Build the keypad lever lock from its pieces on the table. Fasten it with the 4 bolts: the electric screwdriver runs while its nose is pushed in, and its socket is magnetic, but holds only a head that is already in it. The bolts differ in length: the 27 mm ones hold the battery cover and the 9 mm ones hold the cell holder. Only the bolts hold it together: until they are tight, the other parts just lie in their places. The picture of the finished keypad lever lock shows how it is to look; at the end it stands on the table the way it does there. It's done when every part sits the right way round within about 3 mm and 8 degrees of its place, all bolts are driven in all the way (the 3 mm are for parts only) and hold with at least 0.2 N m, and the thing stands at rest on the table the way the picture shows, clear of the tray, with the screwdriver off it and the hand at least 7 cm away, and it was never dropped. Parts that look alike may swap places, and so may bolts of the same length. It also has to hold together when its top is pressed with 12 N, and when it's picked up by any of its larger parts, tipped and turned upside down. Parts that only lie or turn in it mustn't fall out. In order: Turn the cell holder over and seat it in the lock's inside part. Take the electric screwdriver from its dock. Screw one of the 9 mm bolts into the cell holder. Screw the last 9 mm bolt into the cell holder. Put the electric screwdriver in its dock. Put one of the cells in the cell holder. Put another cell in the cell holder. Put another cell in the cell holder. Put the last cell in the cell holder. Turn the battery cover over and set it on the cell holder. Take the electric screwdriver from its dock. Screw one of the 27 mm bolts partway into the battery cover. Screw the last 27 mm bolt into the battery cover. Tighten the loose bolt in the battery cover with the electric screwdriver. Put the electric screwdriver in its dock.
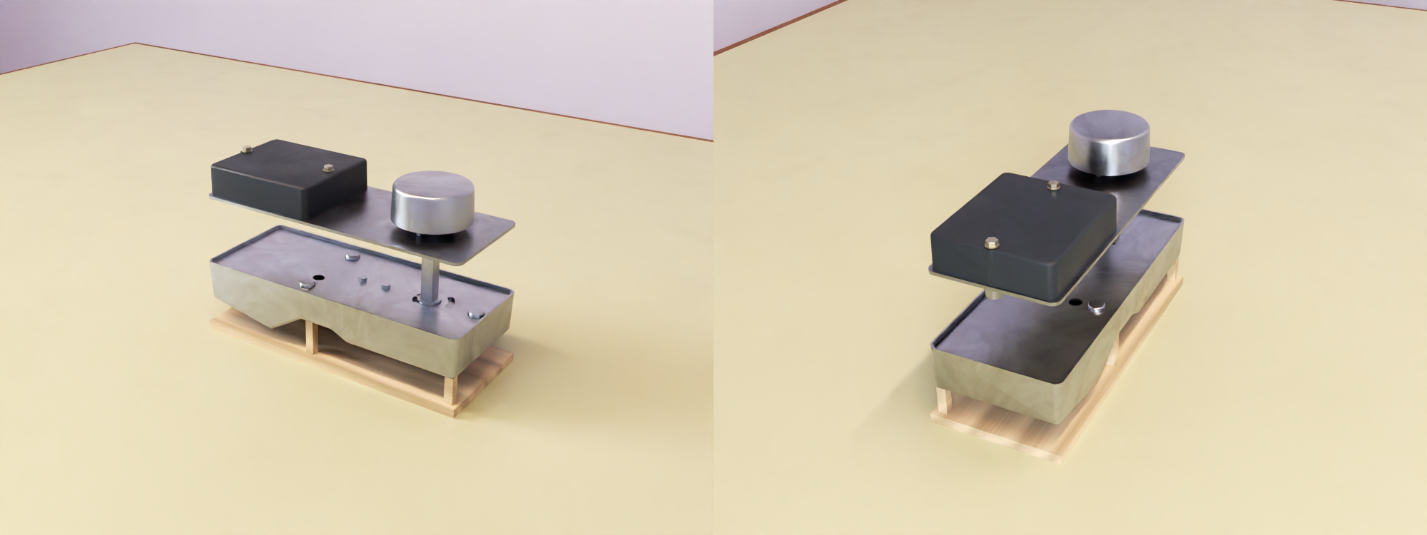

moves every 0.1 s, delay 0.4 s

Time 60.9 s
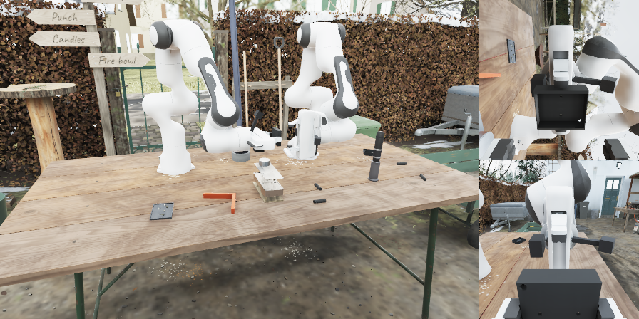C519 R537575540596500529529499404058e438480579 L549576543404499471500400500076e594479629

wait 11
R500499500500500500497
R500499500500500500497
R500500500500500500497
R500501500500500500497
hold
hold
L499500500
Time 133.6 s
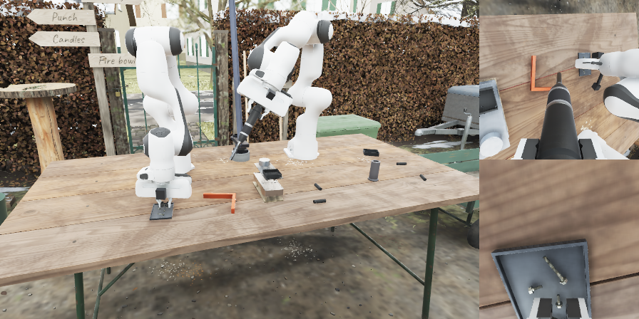C519 R430633504496600500600504501012e420487561 L514552529452583470414449497033e584475644

R500502499500498501500
R500501499
hold
R500501500
hold
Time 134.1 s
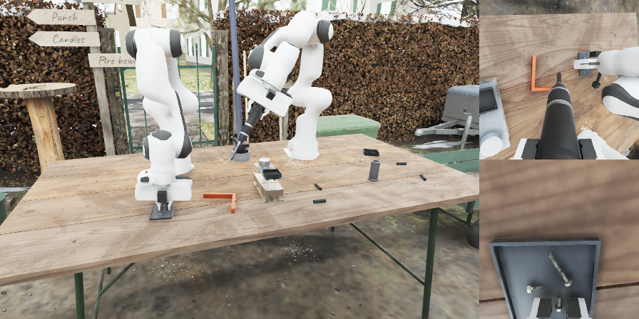C519 R430635502494600499599506511012e421489559 L514552529452583470414449497033e584475644

hold
R500501500
hold
R500502500
R500501499
R500501500
hold
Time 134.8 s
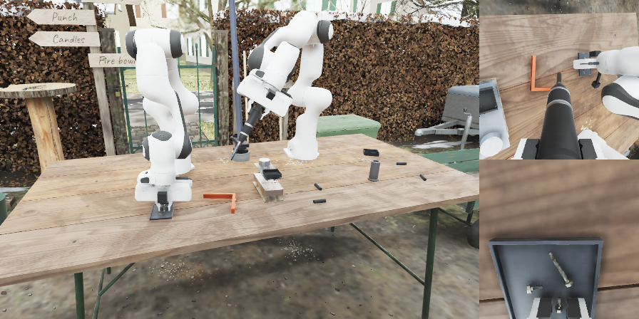C519 R429636502494600499599506511012e421490558 L514552529452583470414449497033e584475644

R500501501
R500502501
hold
hold
R500503501
hold
R500500500
R500500501
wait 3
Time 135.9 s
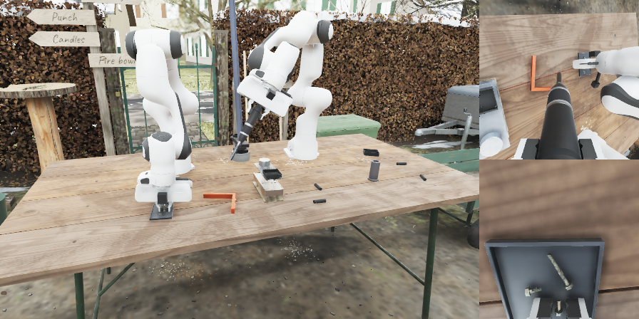C519 R429637502494600499599506511012e421490558 L514552529452583470414449497033e584475644

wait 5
R500500501
hold
R500499501
R500499501
R499499502
R499500503
R499500503
hold
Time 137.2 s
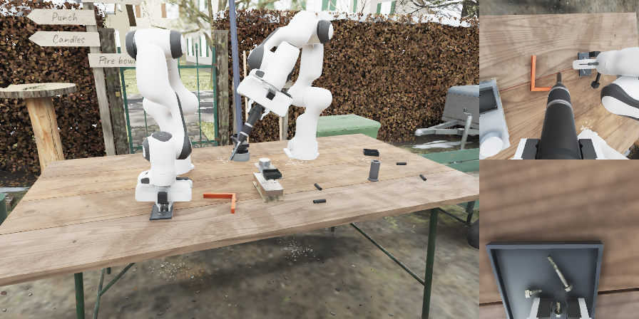C519 R429636503494600500599506511012e421490558 L514552529452583470414449497033e584475644

R500501500
hold
hold
R499501500500500500488
hold
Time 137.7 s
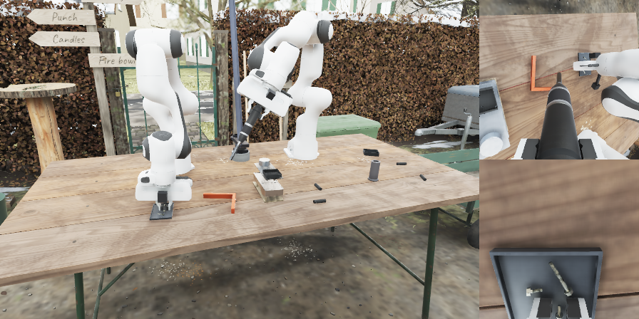C519 R429636504494600499599506511012e421489559 L514552529452583470414449497033e584475644

hold
hold
R500501501
hold
hold
